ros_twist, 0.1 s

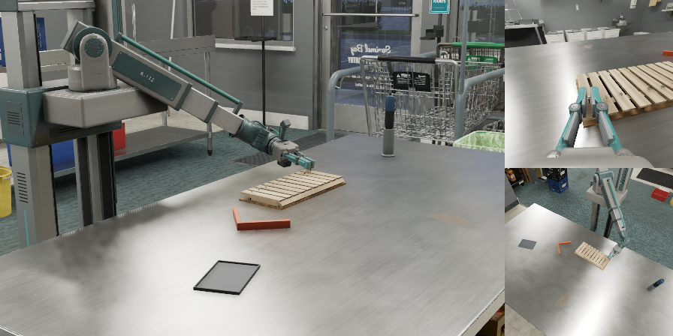R 567 387 49, 95 -26 -17, -26 -97 -1, 6. Base. Camera 1687 -1411 578, -58 78 -25, 81 59 -1

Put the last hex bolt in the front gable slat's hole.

twist: {linear: {x: 0.002, y: 0.004, z: -0.010}, angular: {x: 0.00, y: 0.00, z: 0.00}}
gripper: {position: 0.006}
cmd_vel: {linear: {x: 0.000, y: 0.000}, angular: {z: 0.00}}
